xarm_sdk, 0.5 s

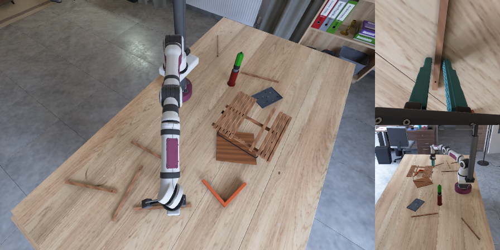R 350 -477 17, 4 -5 -100, -62 78 -6, 19. Camera 410 -489 725, -28 41 -87, 82 57 0
arm.set_servo_cartesian([350.0, -477.3, 17.1, -176.3, 0.1, -141.8])
arm.set_gripper_position(203)

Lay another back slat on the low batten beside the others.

arm.set_servo_cartesian([349.9, -477.3, 17.5, -176.2, 0.1, -141.8])
arm.set_gripper_position(75)
